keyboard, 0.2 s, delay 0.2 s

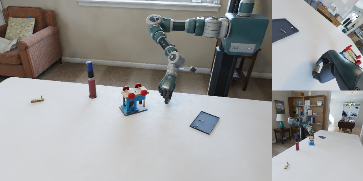R 182 639 977, 0 100 0, -50 0 -87, 14, tips 15 27 124, 15 67 125, 6 45 63, -10 42 56, -22 42 51. Base. Camera 662, 1 51 86, 100 -1 0

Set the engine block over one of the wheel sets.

> r3 w1 x14
